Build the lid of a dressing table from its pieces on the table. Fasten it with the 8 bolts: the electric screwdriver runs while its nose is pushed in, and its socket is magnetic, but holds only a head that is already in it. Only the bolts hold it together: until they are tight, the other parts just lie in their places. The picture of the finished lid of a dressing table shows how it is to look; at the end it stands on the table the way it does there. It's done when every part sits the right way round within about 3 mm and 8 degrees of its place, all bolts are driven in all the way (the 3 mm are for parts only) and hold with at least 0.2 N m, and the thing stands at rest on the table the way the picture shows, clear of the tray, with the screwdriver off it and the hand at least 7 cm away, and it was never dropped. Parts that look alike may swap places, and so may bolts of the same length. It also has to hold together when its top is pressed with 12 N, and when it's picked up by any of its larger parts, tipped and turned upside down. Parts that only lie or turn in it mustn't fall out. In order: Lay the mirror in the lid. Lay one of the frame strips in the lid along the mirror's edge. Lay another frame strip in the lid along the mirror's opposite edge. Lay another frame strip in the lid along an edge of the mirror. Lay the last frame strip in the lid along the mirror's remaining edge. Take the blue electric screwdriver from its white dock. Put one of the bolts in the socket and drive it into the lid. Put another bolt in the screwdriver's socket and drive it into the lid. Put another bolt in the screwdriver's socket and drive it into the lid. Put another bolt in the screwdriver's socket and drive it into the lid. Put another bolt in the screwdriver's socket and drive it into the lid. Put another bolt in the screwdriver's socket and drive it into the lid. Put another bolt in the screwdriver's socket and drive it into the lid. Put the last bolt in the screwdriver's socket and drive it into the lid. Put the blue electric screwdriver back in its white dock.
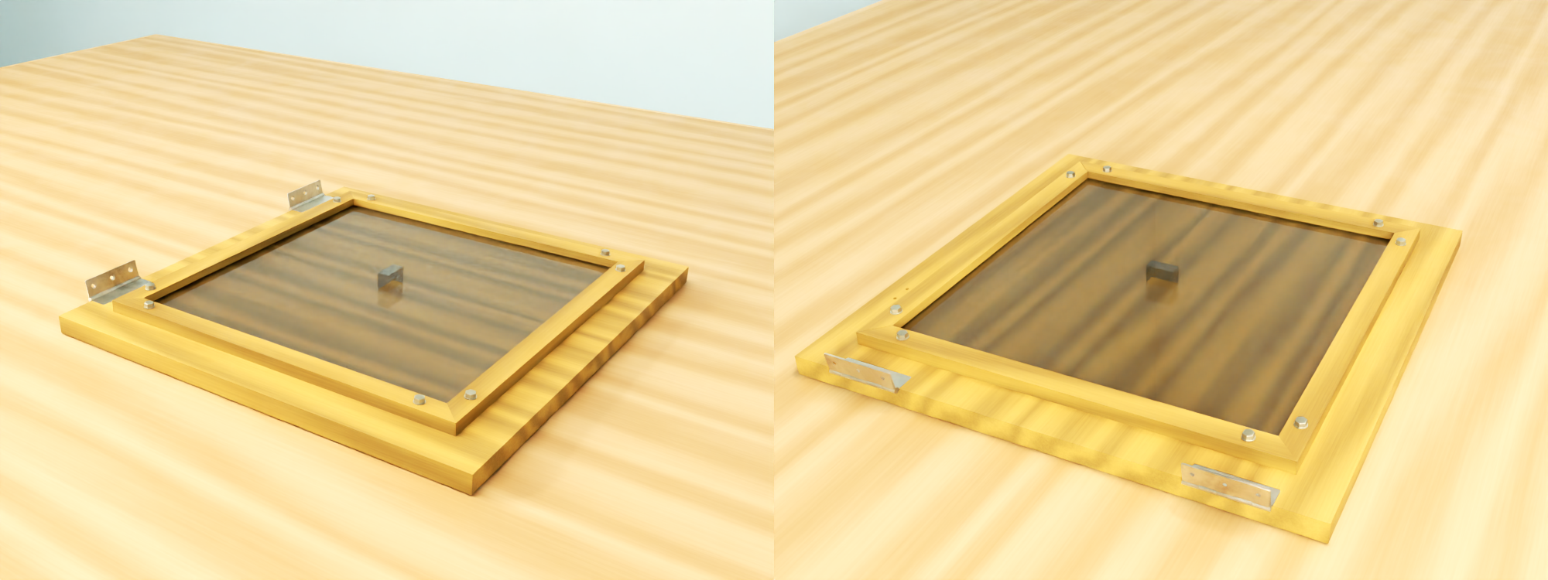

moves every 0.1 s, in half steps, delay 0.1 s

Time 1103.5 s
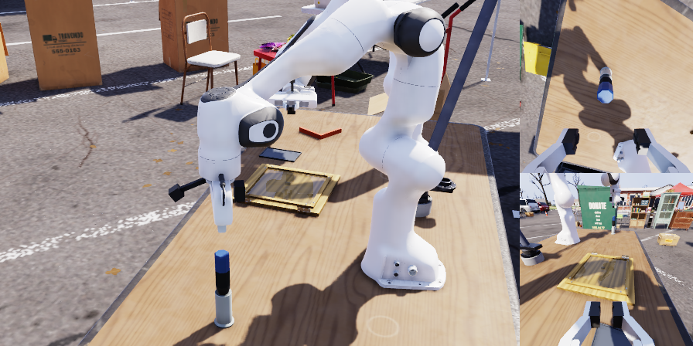C525 R532675771488514402401500512013e604576785 L481656521498600500486500599060e581560572

done
